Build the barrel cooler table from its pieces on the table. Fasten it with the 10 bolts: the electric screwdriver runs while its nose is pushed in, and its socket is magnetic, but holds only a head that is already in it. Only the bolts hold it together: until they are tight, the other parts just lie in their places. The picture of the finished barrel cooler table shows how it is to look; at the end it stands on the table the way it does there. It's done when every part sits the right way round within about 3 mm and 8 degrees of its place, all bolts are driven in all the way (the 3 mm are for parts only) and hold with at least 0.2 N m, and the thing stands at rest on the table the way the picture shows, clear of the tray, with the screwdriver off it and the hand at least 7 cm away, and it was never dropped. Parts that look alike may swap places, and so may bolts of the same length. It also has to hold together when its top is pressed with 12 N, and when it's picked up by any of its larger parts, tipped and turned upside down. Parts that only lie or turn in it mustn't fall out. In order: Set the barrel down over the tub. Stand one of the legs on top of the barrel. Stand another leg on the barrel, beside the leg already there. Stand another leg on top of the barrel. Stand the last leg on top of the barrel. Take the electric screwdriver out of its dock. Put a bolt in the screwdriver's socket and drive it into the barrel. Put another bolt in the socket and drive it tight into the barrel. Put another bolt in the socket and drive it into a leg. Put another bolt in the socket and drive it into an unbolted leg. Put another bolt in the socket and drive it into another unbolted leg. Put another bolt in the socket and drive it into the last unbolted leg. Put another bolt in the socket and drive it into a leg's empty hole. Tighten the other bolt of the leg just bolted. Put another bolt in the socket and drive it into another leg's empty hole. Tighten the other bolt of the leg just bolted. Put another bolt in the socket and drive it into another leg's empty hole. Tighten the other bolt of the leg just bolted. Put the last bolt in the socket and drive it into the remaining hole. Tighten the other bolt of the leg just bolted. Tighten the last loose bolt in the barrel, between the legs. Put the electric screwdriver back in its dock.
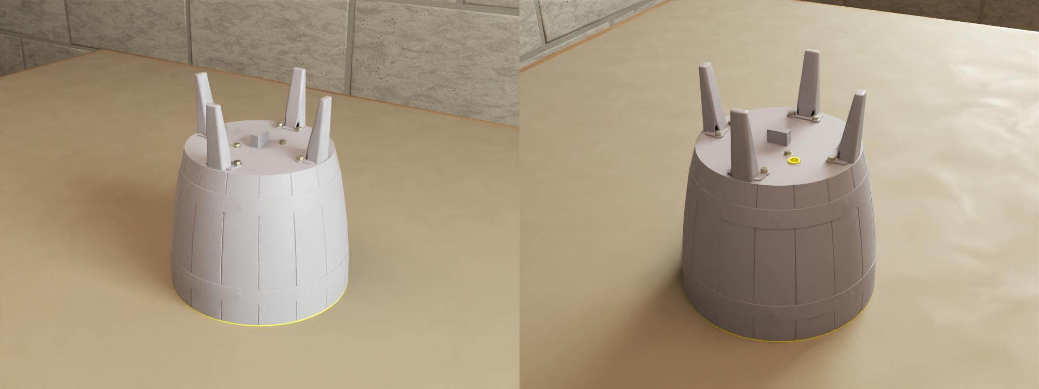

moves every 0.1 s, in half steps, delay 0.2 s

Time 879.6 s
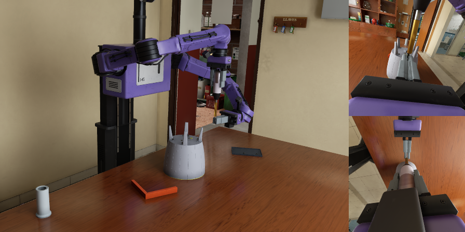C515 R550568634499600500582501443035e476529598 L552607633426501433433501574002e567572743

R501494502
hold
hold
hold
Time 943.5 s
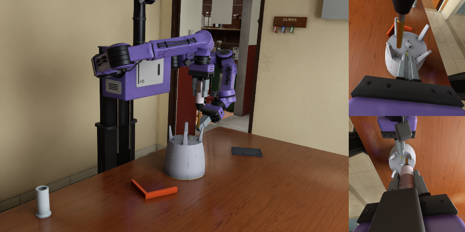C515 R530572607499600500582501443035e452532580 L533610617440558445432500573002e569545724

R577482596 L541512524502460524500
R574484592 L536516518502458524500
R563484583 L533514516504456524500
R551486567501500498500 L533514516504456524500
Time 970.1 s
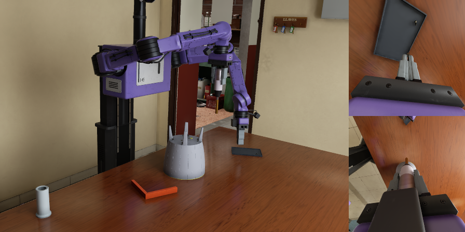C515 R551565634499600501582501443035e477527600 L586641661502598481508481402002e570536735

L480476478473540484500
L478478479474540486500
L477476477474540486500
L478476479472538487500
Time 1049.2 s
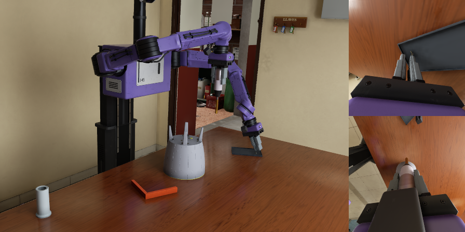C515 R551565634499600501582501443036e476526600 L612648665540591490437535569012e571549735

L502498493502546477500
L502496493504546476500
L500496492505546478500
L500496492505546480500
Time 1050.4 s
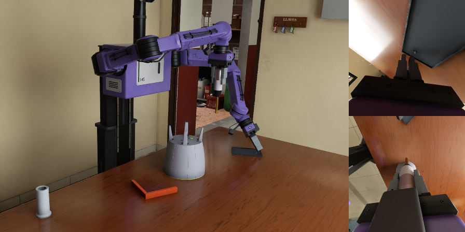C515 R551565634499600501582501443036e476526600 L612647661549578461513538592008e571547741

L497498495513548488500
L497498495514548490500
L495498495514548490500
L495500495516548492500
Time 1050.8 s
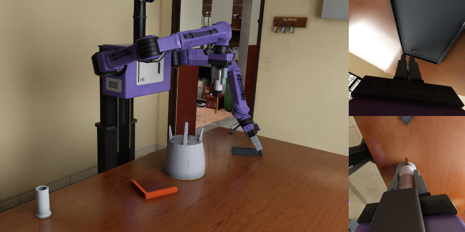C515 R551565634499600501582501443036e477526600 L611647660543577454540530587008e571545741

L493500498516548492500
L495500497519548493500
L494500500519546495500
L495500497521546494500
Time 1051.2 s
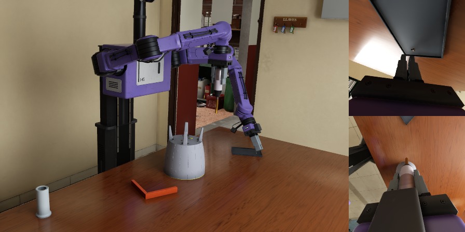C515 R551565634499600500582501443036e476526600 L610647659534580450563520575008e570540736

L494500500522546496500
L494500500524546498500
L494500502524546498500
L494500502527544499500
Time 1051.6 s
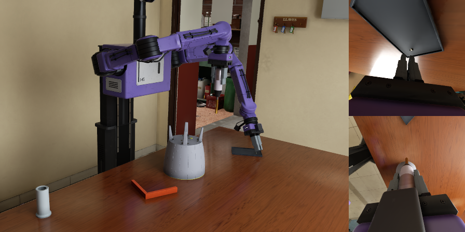C515 R551565634499600500582501443036e477526600 L609647659523584452581511558008e568535726

L497500503527542499500
L496500501527540499500
L496500501525538500500
L494502502521532501500
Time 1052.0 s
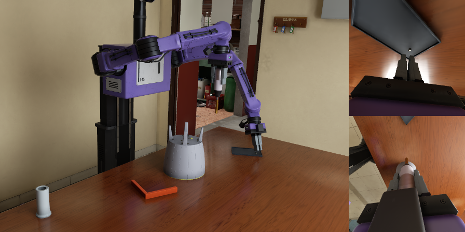C515 R551565634499600500582501443036e477526600 L609647659513590459593504538008e564532715

L496502501516524500500
L497504503510516499500
L499504502506510500500
L499506502e495508489
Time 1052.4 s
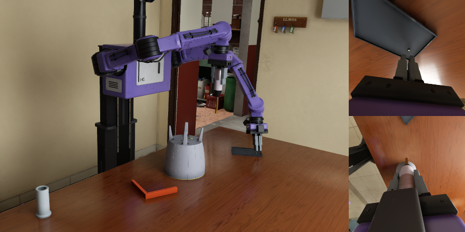C515 R551565634499600501582501443036e477526600 L608648659507594468598500521008e561533708

L500506500
L500506500
hold
L500502500
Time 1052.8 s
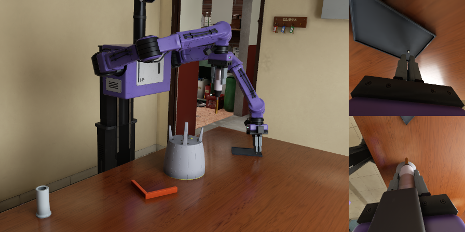C515 R551565634499600501582501443036e476526600 L608649659505595470598500518008e560534706

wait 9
L500500500500498500500
L500502500499496498500
L500504500
L498504501
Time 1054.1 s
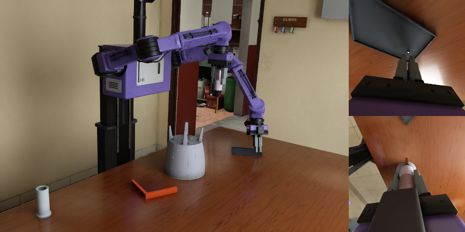C515 R551565634499600501582501443036e476526600 L608649659506595470598500518008e560535706

L498504501
L498506501
L498506501
L498506501
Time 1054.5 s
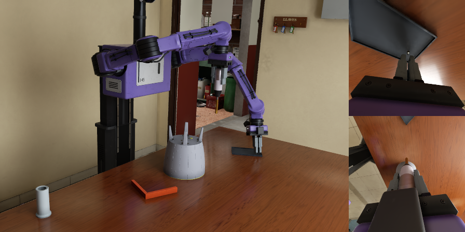C515 R551565634499600501582501443036e476526600 L608650659507595470598499520008e560535706

hold
L500504500
hold
L500504500
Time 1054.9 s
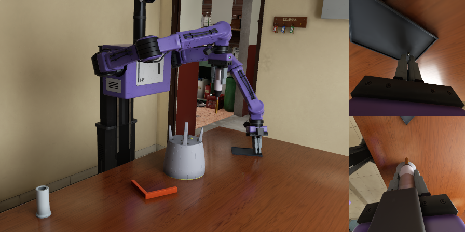C515 R551565634499600501582501443036e476526600 L608651659507595470598499520008e560536705

hold
hold
L500502500
hold
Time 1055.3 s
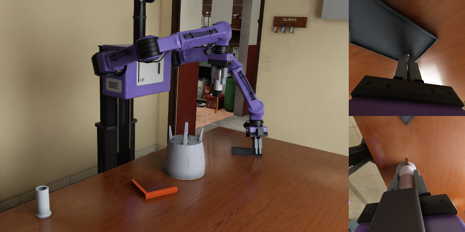C515 R551565634499600501582501443036e476526600 L608652659507595470598499520008e560536705

hold
hold
hold
L500500500
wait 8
L500500500500500500497
hold
hold
hold
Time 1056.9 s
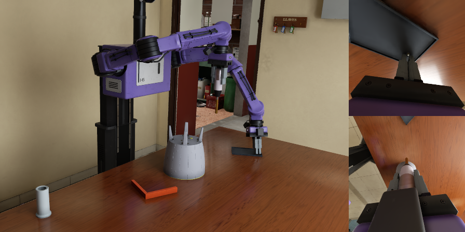C515 R551565634499600501582501443036e476526600 L608652659507595470598499520002e560537705

hold
L498500501500500500496
hold
hold
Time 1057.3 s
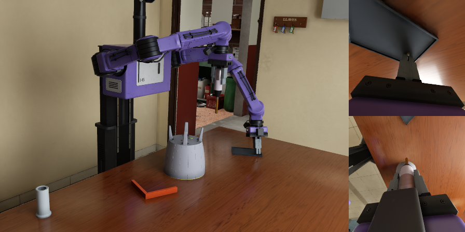C515 R551565634499600501582501443036e476526600 L608652659507595470598499520002e560537705

L499500498500500500509
hold
L500500500
L500500500500500500509
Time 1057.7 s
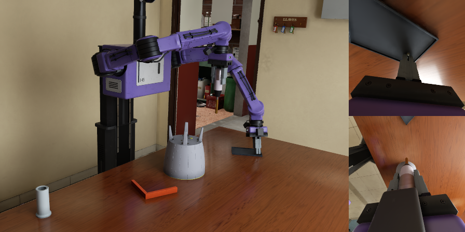C515 R551565634499600501582501443036e476526600 L608652659507595470598499520002e560536705

hold
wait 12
L498494501
L496474501
L494456502501496504500
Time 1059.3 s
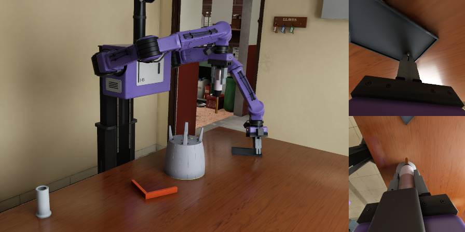C515 R551565634499600501582501443036e476526600 L608652659507595470598500520002e560537705

L487446497505488511500
L476452496507480521500
L469464492509474529500
L464472491511470532500
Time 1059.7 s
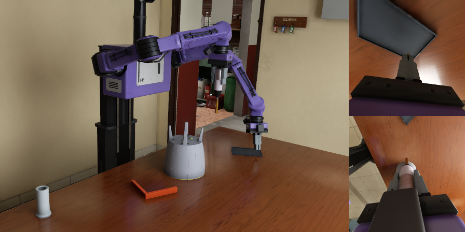C515 R551565634499600501582501443036e476526600 L607646659505596471597502523002e559532705

L462478489511468534500
L458478488512468536500
L456478489512468536500
L456478489512468536500
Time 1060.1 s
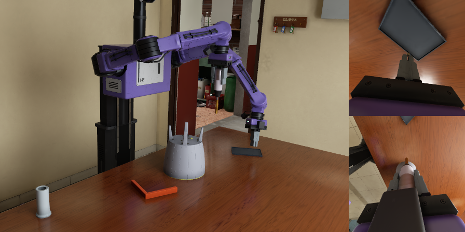C515 R551565634499600501582501443036e476526600 L601641657491597477589519541002e556530701

L458478488511468534500
L460478488511468534500
L460476488511468534500
L458476488512466536500
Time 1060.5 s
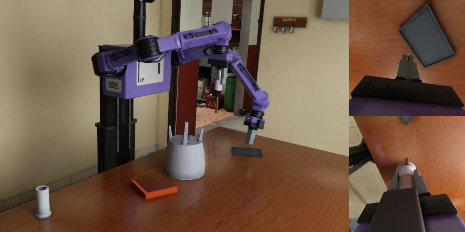C515 R551565634499600501582501443036e476526600 L595638655478595480577530556002e556530700

L460476488512466536500
L460476488512466536500
L461474485509468535500
L461474485509468535500
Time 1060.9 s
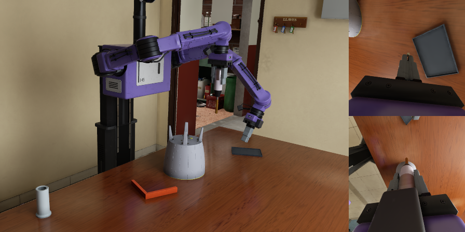C515 R551565634499600501582501443036e476526600 L589634653463591480558539571002e556532701

L461474483509468535500
L461474485512468536500
L461474485512466536500
L462474487512466536500
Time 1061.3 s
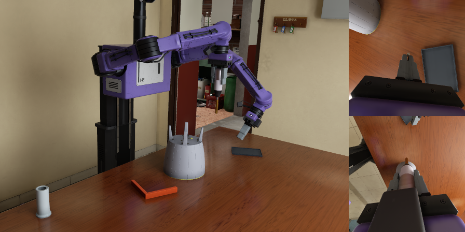C515 R551565634499600501582501443036e476526600 L584630651450584477536544582002e557533702

L462474487511466534500
L461474485511468534500
L461472483511468534500e504498507
L461472483510468537500
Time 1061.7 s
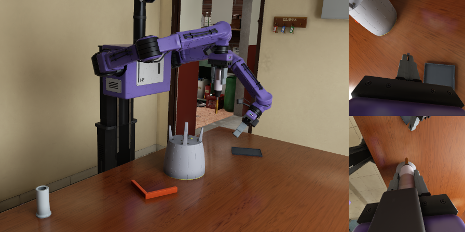C515 R551565634499600501582501443036e476526600 L577626648438573471509543590002e559533704

L462474483510466537500
L462474483509466535500
L464476482511468534500
L464474482511468534500
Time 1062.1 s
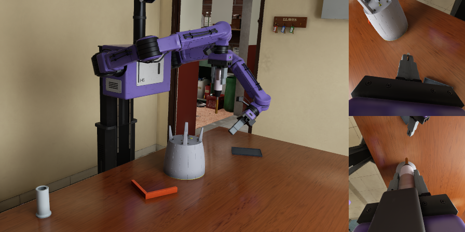C515 R551565634499600501582501443036e476526600 L572623646432564464487537592002e559533705

L466474482512468536500
L466474482512466536500
L468474479509466535500
L466474482511466534500
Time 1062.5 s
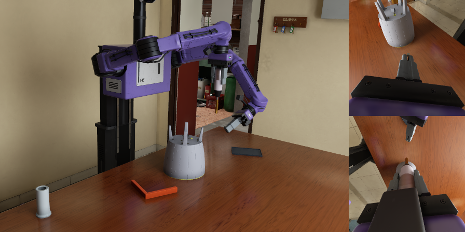C515 R551565634499600501582501443036e476526600 L566619643427551454462525589002e561532709

L466474482511468534500
L466472482511468534500e502482514
L465472478508472531500
L464472474507476525500
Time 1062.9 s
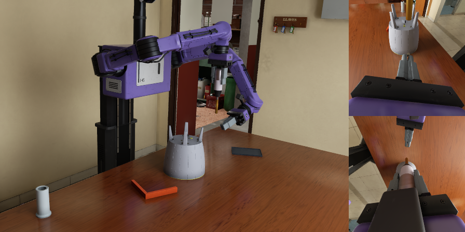C515 R551565634499600501582501443036e476526600 L562615641428542445444513582002e562530711

L461470469505484517500
L461470469
L469476475
L479482485
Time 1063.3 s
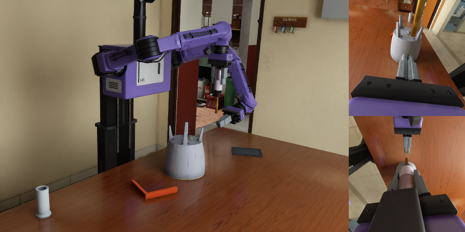C515 R551565634499600501582501443036e476526600 L555610636430534437433501574002e561526712

L490486492
L495490497
L498492499
L498492499
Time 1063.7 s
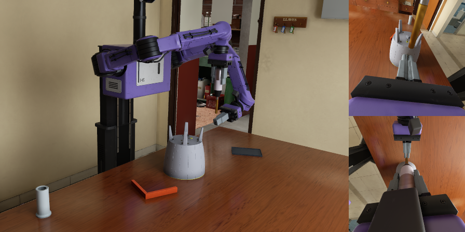C515 R551565634499600501582501443036e476526600 L552608634430534437433500574002e560524712

hold
hold
hold
hold
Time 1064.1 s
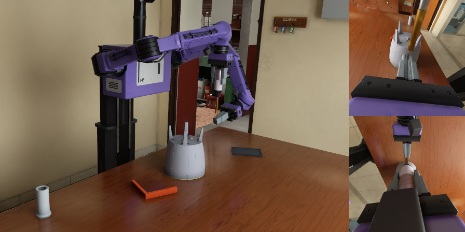C515 R551565634499600501582501443036e476526600 L552607634430534437433500574002e560523712

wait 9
R494504500 L501498502
R487512499 L501498502499500498500
R487516497
R489514499
R496510499 L499498502
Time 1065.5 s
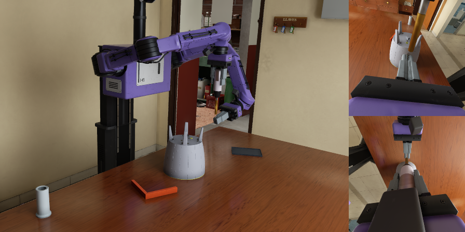C515 R550567634499600500582501443036e476527599 L552607634430534437433501574002e560523712

R498508501 L499500502
R500506500
R500504500
R500504500
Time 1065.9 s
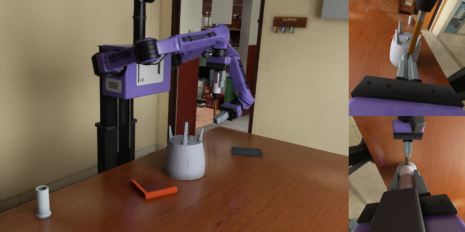C515 R549569634499600501582501443036e475528598 L552607634431535437433501574002e560523712

R500506500 L500498500
hold
R498506501 L500496500
L498496499492500508500
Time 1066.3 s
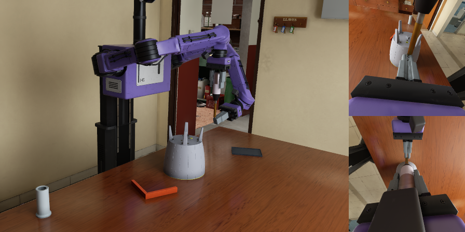C515 R549570634499600501582501443036e475529598 L552607635431535437433501574003e560523712

R498504501 L495496497484500519500
L495496495476500527500
L497496497473500530500
L497496497471500530500e524574514
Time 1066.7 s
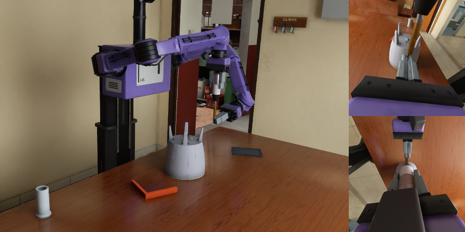C515 R549570634499600500582501443036e475529597 L552607634428527436433501574002e562527714

L497496497471498530500
R498500501 L498496499477498524500
R498496501
R498492501
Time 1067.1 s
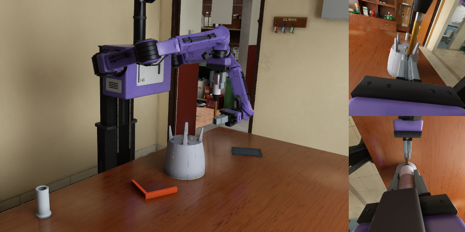C515 R549570634499600500582501443036e475529598 L551608633426507433433501574002e565536715

R498490501
R501488502 L498498501
R505486503 L498500501
R509488504
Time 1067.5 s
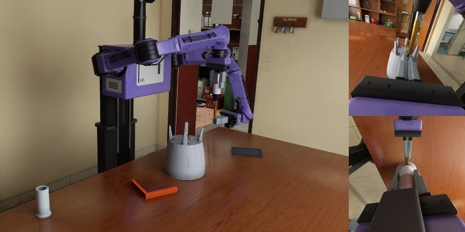C515 R549569634499600501582502443036e476529598 L551607633426501433433501574002e566541716

R510490506
hold
hold
hold
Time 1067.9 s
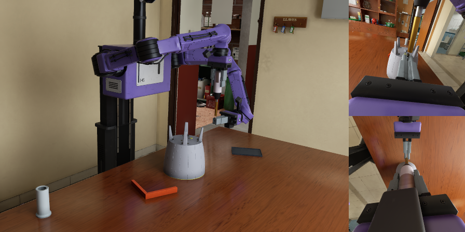C515 R551568634498600501582502443036e476528599 L551607633426501433433501574002e566541716

R500494500
hold
hold
hold
hold
